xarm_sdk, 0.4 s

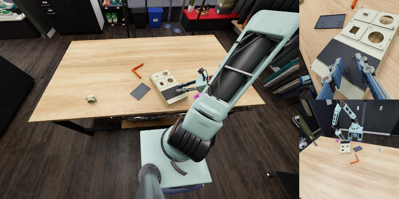R 386 -126 857, 32 65 -69, 90 -44 0, 31. Base. Camera -14 129 1428, 50 -5 -87, -9 -100 0
arm.set_servo_cartesian([386.4, -126.0, 857.2, -179.9, -46.6, 64.1])
arm.set_gripper_position(193)
base.move(0.0, 0.0, 0.0)

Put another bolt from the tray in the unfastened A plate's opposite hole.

arm.set_servo_cartesian([403.7, -114.8, 846.6, -179.3, -74.5, 55.8])
base.move(0.0, 0.2, 0.0)
